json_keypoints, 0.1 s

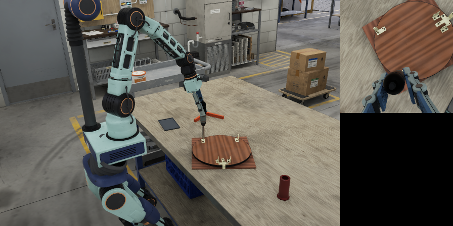R 471 28 951, 22 -21 -95, -70 -71 -1, 30. Base. Camera -314 -1274 1635, 38 83 -41, 90 -44 -6
{"arm": {"points": [444.1, 53.0, 1065.6, 488.5, 46.1, 951.5, 453.2, 10.5, 950.9]}, "base": [0.0, 0.0, 0.000]}

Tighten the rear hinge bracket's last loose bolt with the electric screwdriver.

{"arm": {"points": [444.2, 53.0, 1061.6, 483.2, 40.8, 947.4, 458.4, 15.8, 947.0]}}
